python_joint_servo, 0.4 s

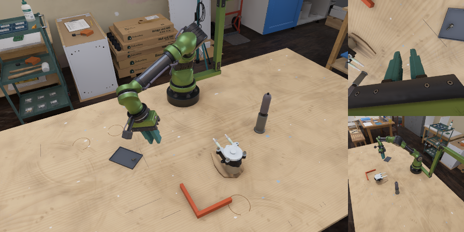R joints 9 45 -59 87 16 104 109, 338 -283 132, 6 29 -96, -60 -76 -27, 20. Camera 960 -464 783, -70 30 -65, 42 90 -4
arm.servo_j([0.165, 0.794, -1.025, 1.513, 0.276, 1.811, 1.906])
arm.gripper.move(0.020)

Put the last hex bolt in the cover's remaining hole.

arm.servo_j([0.134, 0.952, -1.196, 1.625, 0.522, 1.590, 2.217])
arm.gripper.move(0.023)
